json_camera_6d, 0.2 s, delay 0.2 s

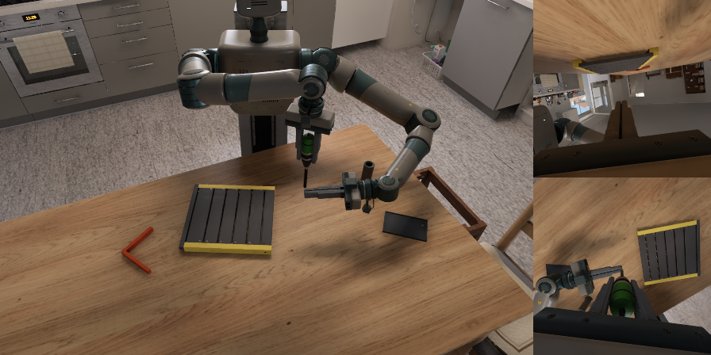R 122 -63 1185, 2 70 71, -93 -26 28, 37. L 136 52 1300, -99 7 12, -4 71 -70, 2. Base. Camera 1114, -2 -70 -71
{"right": {"position": [0.122, -0.063, 1.185], "rotation": [-0.376, 0.666, -0.644, -0.927, -0.256, 0.275], "gripper": 0.037}, "left": {"position": [0.136, 0.052, 1.300], "rotation": [0.131, 0.703, 0.699, -0.038, 0.708, -0.705], "gripper": 0.002}, "base": [0.000, 0.000, 0.000]}

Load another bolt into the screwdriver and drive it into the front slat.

{"right": {"position": [0.122, -0.061, 1.188], "rotation": [-0.376, 0.667, -0.643, -0.927, -0.255, 0.276], "gripper": 0.027}, "left": {"position": [0.135, 0.051, 1.300], "rotation": [0.131, 0.703, 0.699, -0.038, 0.708, -0.705], "gripper": 0.000}, "base": [0.000, 0.000, 0.000]}
